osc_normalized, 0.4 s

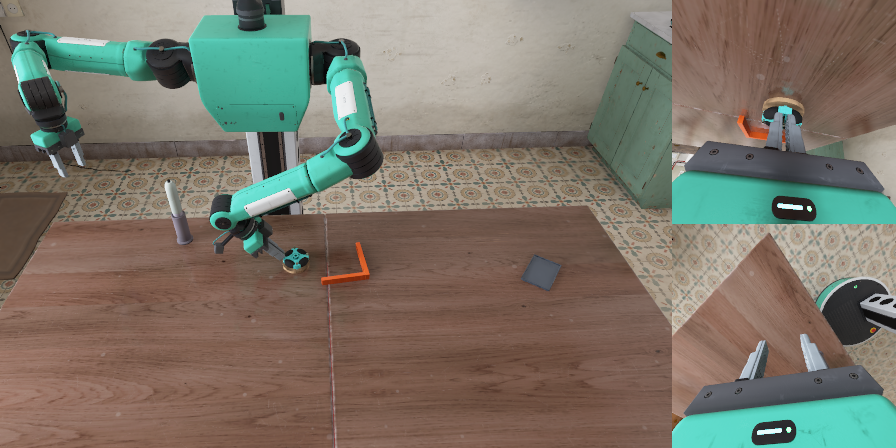R 370 -471 266, -1 0 -100, -90 43 0, 48. L 477 75 47, -10 59 -80, -99 -17 0, 6. Base. Camera 1443 240 989, -76 -1 -65, 0 100 0

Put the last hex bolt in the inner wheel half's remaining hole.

[0.000, 0.000, 0.000, 0.000, 0.000, 0.000, 0.12, 0.001, 0.005, -0.020, 0.000, 0.000, 0.000, 1.00, 0.000, 0.000, 0.000]
